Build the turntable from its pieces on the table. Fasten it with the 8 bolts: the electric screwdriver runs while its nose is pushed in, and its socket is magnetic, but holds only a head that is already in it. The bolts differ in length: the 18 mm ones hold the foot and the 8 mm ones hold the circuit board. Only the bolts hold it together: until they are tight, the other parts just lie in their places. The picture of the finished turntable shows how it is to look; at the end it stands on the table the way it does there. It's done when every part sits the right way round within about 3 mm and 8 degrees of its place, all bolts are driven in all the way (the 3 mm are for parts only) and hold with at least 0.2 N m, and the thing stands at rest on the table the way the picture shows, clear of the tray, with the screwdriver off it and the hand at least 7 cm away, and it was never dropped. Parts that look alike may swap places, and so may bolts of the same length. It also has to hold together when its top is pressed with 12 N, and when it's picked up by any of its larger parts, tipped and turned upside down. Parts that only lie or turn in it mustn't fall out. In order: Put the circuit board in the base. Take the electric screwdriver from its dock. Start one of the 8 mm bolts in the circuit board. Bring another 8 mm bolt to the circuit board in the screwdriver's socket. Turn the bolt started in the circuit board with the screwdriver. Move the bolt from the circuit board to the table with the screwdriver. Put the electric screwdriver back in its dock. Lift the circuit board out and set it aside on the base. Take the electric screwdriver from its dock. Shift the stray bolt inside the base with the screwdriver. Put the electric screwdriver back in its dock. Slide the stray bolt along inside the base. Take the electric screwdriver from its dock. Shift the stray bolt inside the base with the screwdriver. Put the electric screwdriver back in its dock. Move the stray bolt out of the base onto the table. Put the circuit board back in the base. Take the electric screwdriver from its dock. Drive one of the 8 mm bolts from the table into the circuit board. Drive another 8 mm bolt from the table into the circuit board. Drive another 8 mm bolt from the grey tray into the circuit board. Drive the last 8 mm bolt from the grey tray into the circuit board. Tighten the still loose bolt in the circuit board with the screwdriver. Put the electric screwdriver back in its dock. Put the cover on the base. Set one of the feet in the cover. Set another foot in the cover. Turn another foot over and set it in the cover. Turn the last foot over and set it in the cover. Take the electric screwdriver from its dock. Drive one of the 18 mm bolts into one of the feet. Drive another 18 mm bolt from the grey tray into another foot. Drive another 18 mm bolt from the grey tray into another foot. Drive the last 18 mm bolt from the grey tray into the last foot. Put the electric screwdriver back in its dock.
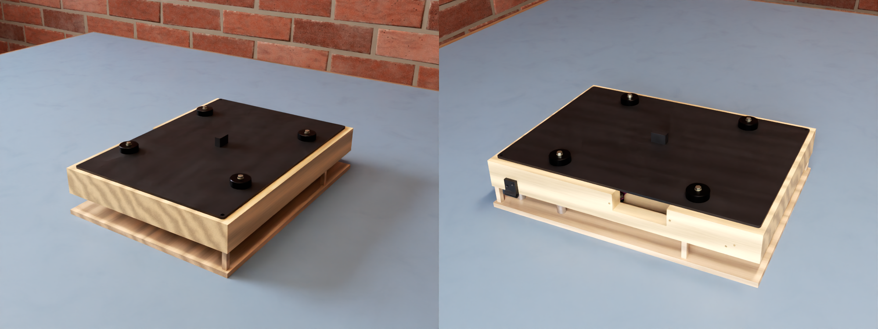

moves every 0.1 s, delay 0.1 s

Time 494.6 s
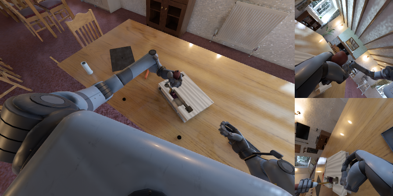C562 R594631280426498567555557562000t518539607i524550609m506543572r487541564e589575159 L539607323509496400400502491000t538441605i524463571m506465570r488468565e445601309 E521562

Li500493485m501490488r500489486
Li500493485m501490488r500489486
Li500493485m501490488r500489487
Li500493485m501490488r500489487
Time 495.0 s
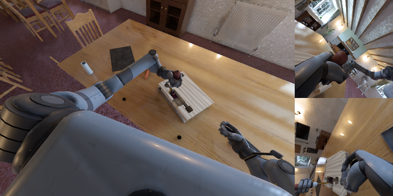C562 R594631280426498567555557562000t518539607i524550609m506543572r487541564e589575159 L539607323509496400400502491000t538441605i524463571m506465570r488468565e445601309 E521562

Li500493485m501490488r500489486
Li500493485m501490488r500489486
Li500493485m501490488r500489486
Li500493485m501490488r500489486
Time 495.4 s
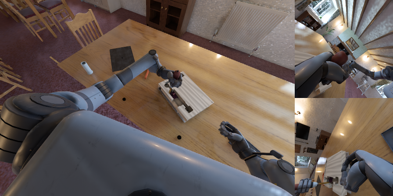C562 R594631280426498567555557562000t518539607i524550609m506543572r487541564e589575159 L539607323509496400400502491000t538441605i524463571m506465570r488468565e445601309 E521562

Li500493485m501490488r500489486
Li500493485m501490488r500489487
Li500493485m501490488r500489487
Li500493485m501490488r500489486
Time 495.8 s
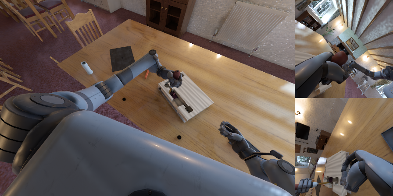C562 R594631280426498567555557562000t518539607i524550609m506543572r487541564e589575159 L539607323509496400400502491000t538441605i524463571m506465570r488468565e445601309 E521562

Li500493485m501490488r500489486
Li500493485m501490488r500489486
Li500493485m501490488r500489486
Li500493485m501490488r500489486
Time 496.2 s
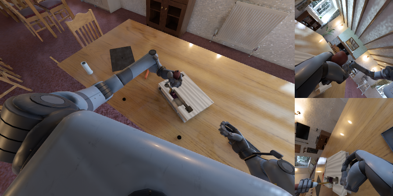C562 R594631280426498567555557562000t518539607i524550609m506543572r487541564e589575159 L539607323509496400400502491000t538441605i524463571m506465570r488468565e445601309 E521562

Li500493485m501490488r500489487
Li500493485m501490488r500489487
Li500493485m501490488r500489486
Li500493485m501490488r500489486
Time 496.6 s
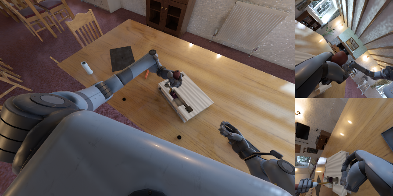C562 R594631280426498567555557562000t518539607i524550609m506543572r487541564e589575159 L539607323509496400400502491000t538441605i524463571m506465570r488468565e445601309 E521562

Li500493485m501490488r500489486
Li500493485m501490488r500489486
Li500493485m501490488r500489486
Li500493485m501490488r500489487
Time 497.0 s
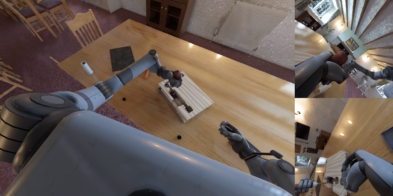C562 R594631280426498567555557562000t518539607i524550609m506543572r487541564e589575159 L539607323509496400400502491000t538441605i524463571m506465570r488468565e445601309 E521562

Li500493485m501490488r500489487
Li500493485m501490488r500489486
Li500493485m501490488r500489486
Li500493485m501490488r500489486
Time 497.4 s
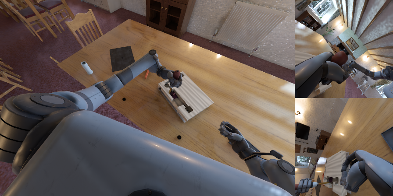C562 R594631280426498567555557562000t518539607i524550609m506543572r487541564e589575159 L539607323509496400400502491000t538441605i524463571m506465570r488468565e445601309 E521562

Li500493485m501490488r500489486
Li500493485m501490488r500489486
Li500493485m501490488r500489487
Li500493485m501490488r500489487
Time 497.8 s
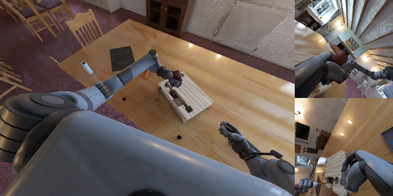C562 R594631280426498567555557562000t518539607i524550609m506543572r487541564e589575159 L539607323509496400400502491000t538441605i524463571m506465570r488468565e445601309 E521562

Li500493485m501490488r500489486
Li500493485m501490488r500489486
Li500493485m501490488r500489486
Li500493485m501490488r500489486
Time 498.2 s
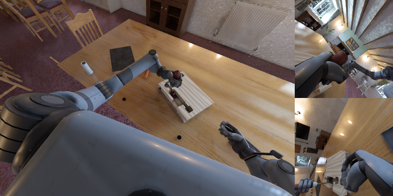C562 R594631280426498567555557562000t518539607i524550609m506543572r487541564e589575159 L539607323509496400400502491000t538441605i524463571m506465570r488468565e445601309 E521562

Li500493485m501490488r500489486
Li500493485m501490488r500489487
Li500493485m501490488r500489487
Li500493485m501490488r500489486
